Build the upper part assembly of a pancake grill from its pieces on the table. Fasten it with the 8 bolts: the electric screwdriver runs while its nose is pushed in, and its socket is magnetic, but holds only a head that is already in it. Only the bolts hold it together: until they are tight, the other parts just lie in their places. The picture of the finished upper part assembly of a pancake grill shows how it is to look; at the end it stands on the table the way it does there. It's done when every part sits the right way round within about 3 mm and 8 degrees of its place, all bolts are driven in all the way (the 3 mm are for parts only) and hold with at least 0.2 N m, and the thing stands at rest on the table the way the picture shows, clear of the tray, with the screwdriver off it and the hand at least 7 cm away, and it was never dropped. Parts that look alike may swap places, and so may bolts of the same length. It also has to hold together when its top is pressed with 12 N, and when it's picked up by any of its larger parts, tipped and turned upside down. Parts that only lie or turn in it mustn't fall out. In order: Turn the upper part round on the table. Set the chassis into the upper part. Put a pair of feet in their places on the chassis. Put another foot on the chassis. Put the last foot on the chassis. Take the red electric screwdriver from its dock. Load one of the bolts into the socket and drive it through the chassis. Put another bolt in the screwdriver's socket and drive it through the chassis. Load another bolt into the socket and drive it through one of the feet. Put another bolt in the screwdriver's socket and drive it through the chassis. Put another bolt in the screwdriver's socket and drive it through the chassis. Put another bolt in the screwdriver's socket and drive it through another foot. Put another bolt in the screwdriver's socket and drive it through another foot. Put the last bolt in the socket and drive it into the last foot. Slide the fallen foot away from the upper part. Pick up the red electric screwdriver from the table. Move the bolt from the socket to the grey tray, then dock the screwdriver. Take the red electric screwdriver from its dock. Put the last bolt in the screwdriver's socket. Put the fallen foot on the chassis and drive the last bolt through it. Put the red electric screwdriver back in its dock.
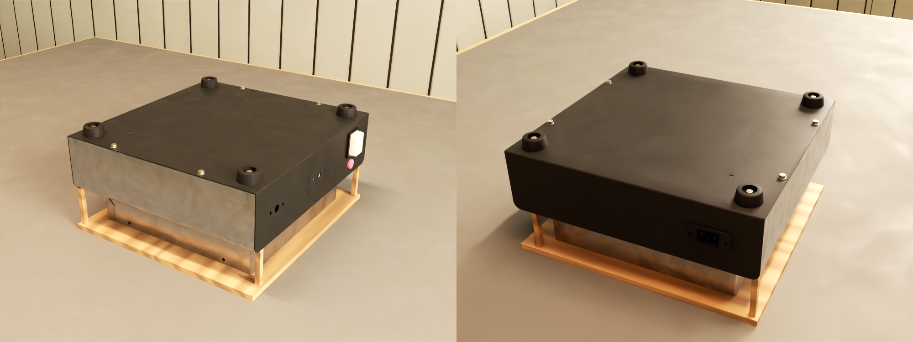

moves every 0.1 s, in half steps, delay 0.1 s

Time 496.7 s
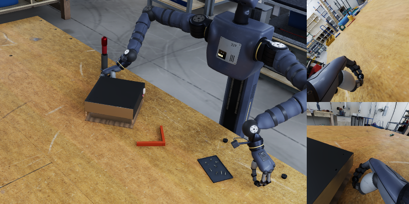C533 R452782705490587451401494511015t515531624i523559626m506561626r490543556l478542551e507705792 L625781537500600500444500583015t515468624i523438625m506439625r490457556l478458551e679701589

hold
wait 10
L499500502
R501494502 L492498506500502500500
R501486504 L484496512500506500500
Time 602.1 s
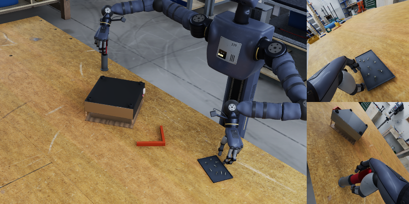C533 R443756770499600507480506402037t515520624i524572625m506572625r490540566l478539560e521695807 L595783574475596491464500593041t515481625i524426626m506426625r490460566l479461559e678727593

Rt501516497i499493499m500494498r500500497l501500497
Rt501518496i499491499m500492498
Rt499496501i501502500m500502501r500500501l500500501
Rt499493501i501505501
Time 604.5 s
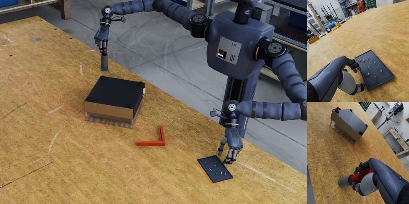C533 R443757770499600506480506402022t515527624i524563625m507564625r490541558l479541552e521695807 L595783574475596491464500593041t515481625i524426626m506426625r490460566l479461559e678727593

R501492502
R501482504r500501499
R501466504t502520494m499489496
R499450502
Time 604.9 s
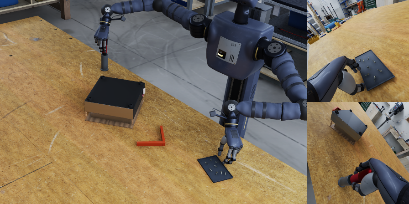C533 R443755770499600507480506402022t515527624i524563625m507564625r490542557l478542551e521695807 L595783574475596491464500593041t515481625i524426626m506426625r490460566l479461559e678727593

R498442499t502521494
R499438498
R501434498501500498500
R502430499
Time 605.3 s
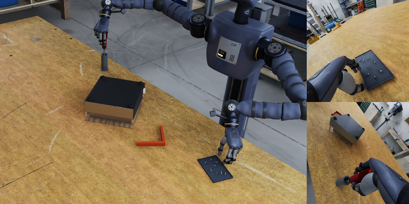C533 R443742770499600507480506402022t515527624i524563625m506564625r490543557l478542551e521694807 L595783574475596491464500593041t515481625i524426626m506426625r490460566l479461559e678727593

R504432499
R502440499502500501500
R502450501
R502466501501500498500
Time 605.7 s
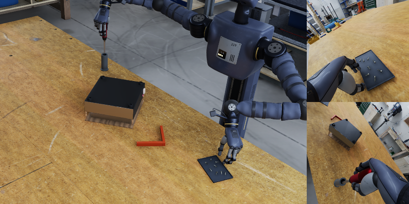C533 R443729770500600508480507402022t515527624i524563625m506564625r490543557l478542551e520694806 L595783574475596490464500593041t515481625i524426626m506426625r490460566l479461559e678727593

R502478501
hold
hold
hold
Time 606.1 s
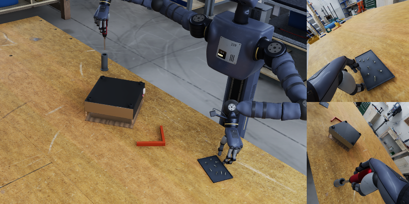C533 R443725770500600507480507402022t515527624i524563625m506564625r490543557l478542551e519694805 L595783574475596491464500593041t515481625i524426626m506426625r490460566l479461559e678727593

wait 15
Rt501521494
hold
hold
hold
hold
hold
hold
hold
hold
hold
hold
hold
hold
Lt500501500i500497500m500501499
Lt500509501i498488502m499514491
Lt500520501i496478501m499527473
Lt500527498i493475498m500527462
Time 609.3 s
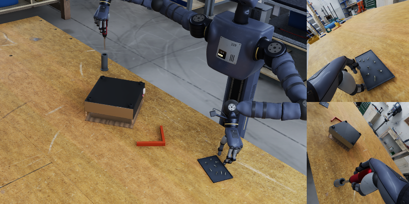C533 R443726770500600508480507402022t515527624i524563625m506564625r490543557l478542551e519694805 L595783574475596491464500593045t515486626i523418627m505435620r490460566l479461559e678727593

Lt500522497i494481496m501514464
Li498490497m501504476
Li498496499
Lm500501495
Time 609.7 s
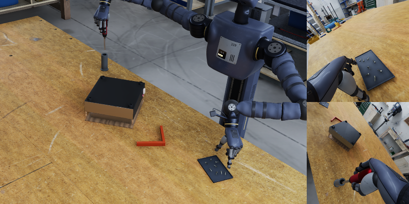C533 R443726770500600508480507402022t515527624i524563625m506564625r490543557l478542551e519694805 L595783574475596491464500593071t515512623i517395624m506456577r490460566l479461559e678727593

hold
Lt500489501i499506501
Li499512501
Lt501487501i500512501
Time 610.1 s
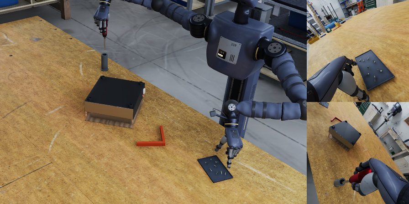C533 R443726770500600508480507402022t515527624i524563625m506564625r490543557l478542551e519694805 L595783574475596491464500593063t515506624i515400626m506457575r490460566l479461559e678727593

Lt500490496i500508499
Lt500488490i500508490
Lt500487483i500510484
Lt501491486i501510484
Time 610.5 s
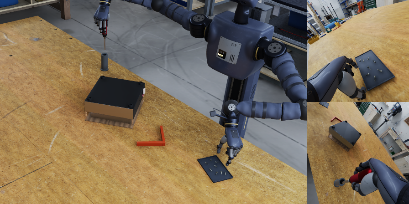C533 R443726770500600508480507402022t515527624i524563625m506564625r490543557l478542551e519694805 L595783574475596491464500593040t515490618i515415621m506457575r490460566l479461559e678727593

Lt501489491i501510490
Lt501490497i502511497
Lt501490499i501510499
Lt501492500i502512500
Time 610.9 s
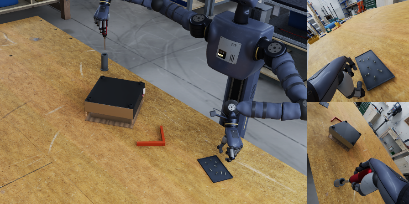C533 R443726770500600508480507402022t515527624i524563625m506564625r490543557l478542551e519694805 L595783574475596491464500593020t517477607i517429608m506457575r490460566l479461559e678727593

Lt501494500i501508500
hold
Lt500495500i500504500
Lt500501499i501504498m500500499
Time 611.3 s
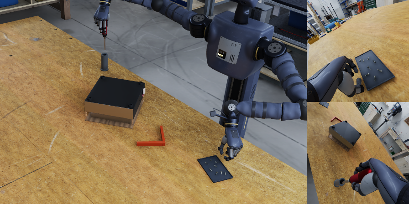C533 R443726770500600508480507402022t515527624i524563625m506564625r490543557l478542551e519694805 L595783574475596491464500593008t518470607i518438608m506457574r490460566l479461559e678727593

Lt500495496i502511495m500500497r500500498l500499498
Lt501487493i503516491m500500497r500500497l501500497
Lt502485493i503514492m500500497r500500497l501500497
Lt500504503i498492504m500500502r500500502l500500502
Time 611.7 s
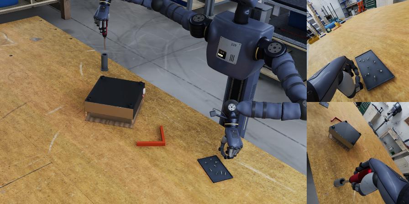C533 R443726770500600508480507402022t515527624i524563625m506564625r490543557l478542551e519694805 L595783574475596491464500593000t518462603i520450603m506457571r490460564l479461557e678727593

Lt499504504i498491505r500500502
Lr500500502
Lr500500501
hold
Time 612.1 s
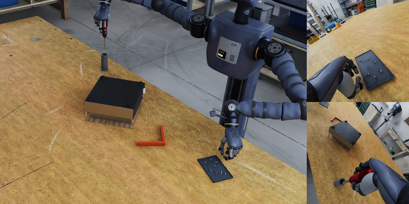C533 R443726770500600508480507402022t515527624i524563625m506564625r490543557l478542551e519694805 L595783574475596491464500593002t517465606i518441608m506457574r490460566l479461560e678727593

Li500499500
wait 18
Ri498488496
hold
hold
hold
hold
hold
hold
hold
hold
hold
hold
hold
hold
hold
hold
hold
hold
hold
L499502498
L495504496
L489510495
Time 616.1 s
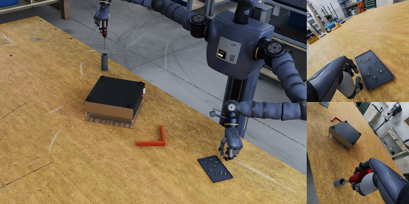C533 R443726770500600508480507402022t515527624i525563625m506564625r490543557l478542551e519694805 L595783573475596491464500593002t517466606i518440608m506457574r490460566l479461560e678727593

L484516491500502500500
L482520491
L482520491500502500500
L484518491
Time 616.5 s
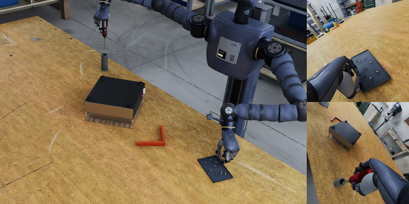C533 R443726770500600508480507402022t515527624i525563625m506564625r490543557l478542551e519694805 L591787572475596491465500594002t517466606i518440608m506457574r490460566l479461560e675728593

L489516495499502502500
L495512496
L500510500
hold
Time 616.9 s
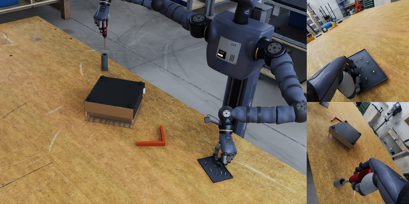C533 R443726770500600508480507402022t515527624i525563625m506564625r490543557l478542551e519694805 L589790571474596491466500594002t517466606i518440608m506457574r490460566l479461560e673730594

L502504501
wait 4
Lt501501501
hold
hold
L500504500t500501501
L500506500
hold
Lt500496501i500505501
hold
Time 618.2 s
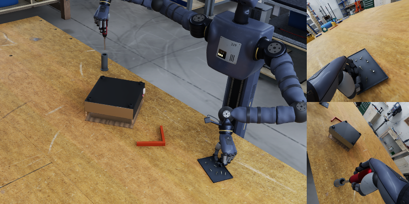C533 R443726770500600507480507402022t515527624i525563625m506564625r490543557l478542551e519694805 L589790571474596491466500594002t518465606i518440608m506457574r490460566l479461560e673731594

hold
Li501505500
Lt499499500
Lt499499500
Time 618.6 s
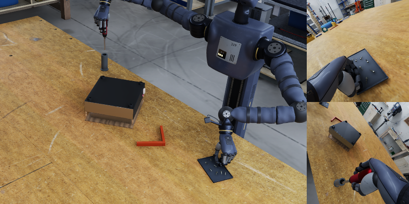C533 R443726770500600507480507402022t515527624i525563625m506564625r490543557l478542551e519694805 L589790571474596491466500594000t518461606i519446608m506457574r490460566l479461560e673731594

Li499500500
Lt500498498i500503498r500500499l500500499
Lm500500498r500500498l500500498
Ri497488496 Lt500497498i501504498m500500497r500500497l500500497
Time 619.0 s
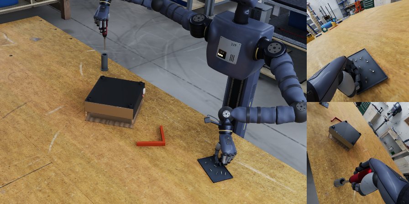C533 R443726770500600507480507402022t515527624i525563625m506564625r490543557l478542551e519694805 L589790571474596491466500594000t518461606i519448608m506457574r490460566l479461559e673731594

L502504501i501505498m500500497r500500497
Lt500495498m500500497r500500497l500500498
L502502501m500500497r500500497l500499498
L502496501t501494497i501506497m500500497l500499498
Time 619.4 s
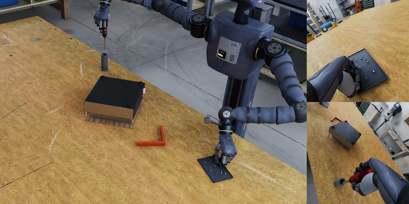C533 R443726770500600508480507402022t515527624i524563625m506563625r490543557l478542551e519694805 L589790571474596491466500594000t518461605i519448607m506457570r490460562l479461556e673731594

L502490501m500500497r500499498l500499498
L501484498t501492496i501507495r500499498l500499498
L501482498i501508495m500499498r500499498l500499498
L502484501t501491496m500499498r500499498l500499498
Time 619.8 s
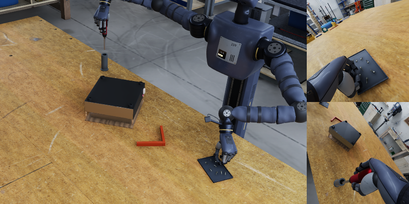C533 R443726770500600508480508402022t515527624i524563625m506563625r490543557l478542551e519694805 L589788571474596491466500594000t518461606i519449608m506457567r490459559l479459554e673730594

L502488501t501491495m500499498r500499498
Lm500499498
Lm500499498r500499498l500500499
hold
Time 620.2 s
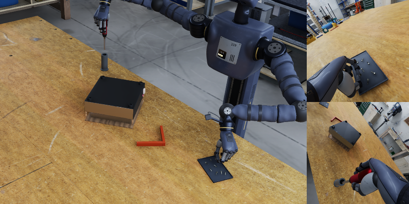C533 R443726770500600508480507402022t515527624i524563625m506563625r490543557l478542551e519694805 L590786571474596491466500594000t518461606i522449608m506455564r490458557l478458552e673729593

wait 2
Lt502491495
Lt502490494i499509494
R505496491e501506502 L498498501501502502500t502488493i499511493
R512494480 L495494505503504505500t503488493i500511492
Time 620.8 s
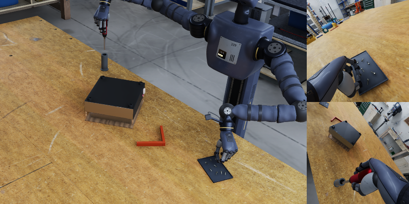C533 R443726770500600508480507402022t515527624i524563625m506563625r490543557l478542551e519694805 L590786571474596491466500594000t518461606i522449608m506455563r490457556l478458551e673729593

R520492464 L489490509506510510500i502511492
R532492451500502500500 L483486516508514515500
R541488433i498489496 L478482521511518520500
R546486422500502500500 L475480524512522524500
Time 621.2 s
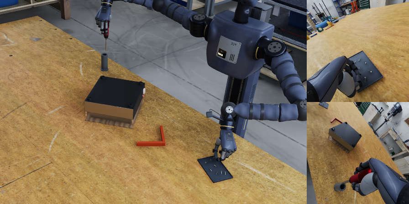C533 R447725763500600508479508402022t515527624i524563625m506563625r490543557l478542551e521694807 L586784573467594497473494596000t518461606i519449608m506455563r490457556l478458551e676728594

R548486418 L472478526513524527500
R549486418498502499500 L471478523513522527500e527484501
R549486418498504501500 L470478525513522527500
R548488416 L470478527514524525500
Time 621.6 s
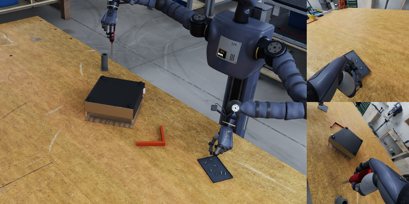C533 R457722746500600508478508403022t515527624i523563625m506563625r490543556l478542551e522693808 L580779579451586512491482598000t518461606i519449608m506455563r490457556l478458551e681725594

R546488415 L470480527514524525500
R546488415498502499500 L470482525513522527500
R546490415 L470482525513522527500
R549490414500502500500 L470480525512522526500
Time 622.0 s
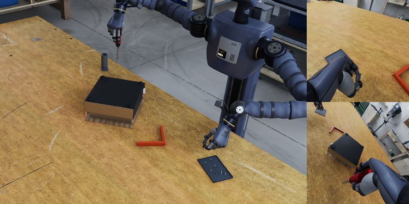C533 R467720728500600507476507403022t515527624i523563625m506563625r490543556l478542551e520694806 L572775585440574529512472595000t518461606i519449608m506455563r490457556l478458551e685724595

R549490414500502500500 L470480525512524524500
R551490414498502499500 L470482525514524525500
R548490416498502499500 L468480524513522527500
R546488415 L468480526513522527500
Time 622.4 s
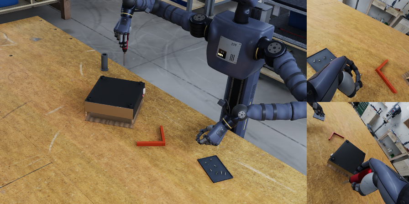C533 R477719710500600507474507404022t515527624i523563625m506563625r490543556l478542551e512697798 L565770591434559546533468589000t518461606i519449608m506455563r490457556l478458551e686724595

R548488418498502499500 L468478526514524525500
R549488418e457510430 L468480526514524525500
R549488418500502500500 L466480526512522526500
R550488416500502500500 L466482526512522526500
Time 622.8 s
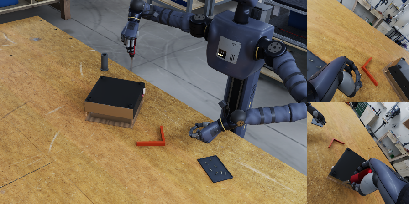C533 R488716692500600506473506404022t515527624i523563625m506563625r490543556l478542551e502700784 L558765598434541563554467578000t518461606i519449608m506455563r490457556l478458551e682724594

R551488414t501521493e464502411 L466482526514522525500
R551486414499502502500 L468480526514524525500
R550486416 L467478528513524527500
R552486417498502499500 L465476528513522527500
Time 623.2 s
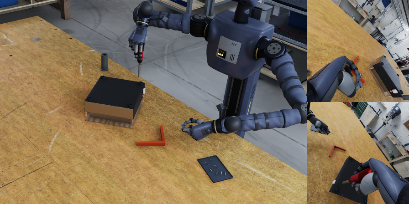C533 R498714674500600506471506404022t515527624i523563625m506563625r490543556l478542551e494701765 L551760604440522577571472564000t519461606i519449608m506455563r490457556l478458551e676735597

R549488418498502499500 L465478528513522527500
R547488420t501521494 L463478527512524526500
R549488420498502499500 L463480527513524527500
R551486421498504499500e507480408 L463482527514522525500
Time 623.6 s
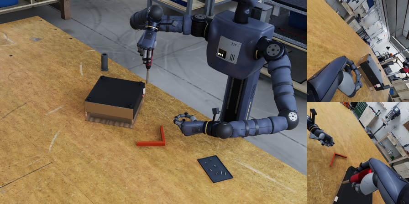C533 R509712656500600506470505405022t515527624i523563625m506563625r490543556l478542551e492700743 L544754610451504587586482548000t519461606i519449608m506455563r490457556l478458551e665748603

R549488418 L467482528512520524500
R548490416499502502500 L470478527510520524500
R548492416 L476486520510516517500
R549488418498502499500i499489497 L482490514507510512500
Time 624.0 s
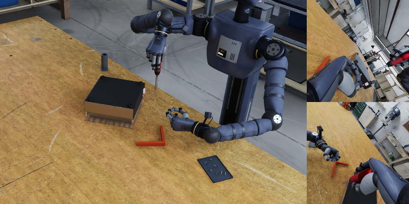C533 R519710638500600505468505405022t515526624i523563625m506563625r490543556l478542551e494696723 L537750616467488594594495533000t519461606i519449608m506455563r490457556l478458551e650755609

R548490424498502499500 L490494508504506507500
R542494429498502501500
R532500444e526486449 L499498502
R523504461 Le502502494
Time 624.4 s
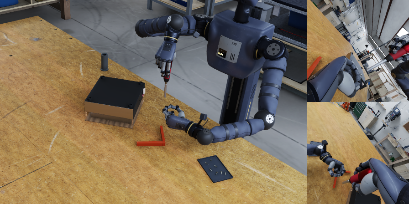C533 R529708621500600505467505406021t515526624i524562625m506563625r490543556l478542551e501693706 L535748618473482595596500528000t519461606i519449608m506455563r490457556l478458551e644755611

R512506480
R506506493
L500498500
hold
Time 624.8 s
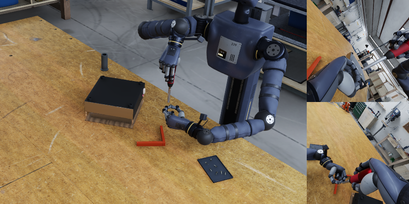C533 R532710615500600505467504406021t515526624i524562625m506563625r490543556l478542551e504693701 L534748618473482595596500528000t519461606i519449608m506455563r490457556l478458551e644756610

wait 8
Rt502521493
hold
hold
hold
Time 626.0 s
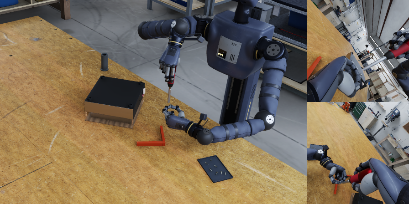C533 R533710615500600504467504406021t515526624i524562625m506563625r490543556l478542551e504693701 L534748618473482595596500528000t519461606i519449608m506455563r490457556l478458551e644756611

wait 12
Rt502521494
hold
hold
hold
hold
Lt501488492
hold
hold
hold
hold
Ri498489496
hold
hold
Rt503521493
hold
hold
